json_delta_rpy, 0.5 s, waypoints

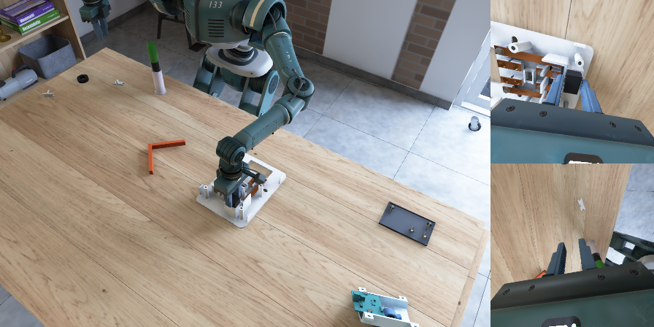R 329 -310 266, -1 1 -100, -97 -26 1, 24. L 546 433 75, 0 0 -100, 100 -1 0, 31. Base. Camera 1104 867 1027, -55 -38 -75, -57 82 0

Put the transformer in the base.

{"left": {"position": {"x": -0.2, "y": 0.1, "z": 44.7}}, "base": {"forward": 0.0, "left": -0.1, "turn_left": 0.0}}
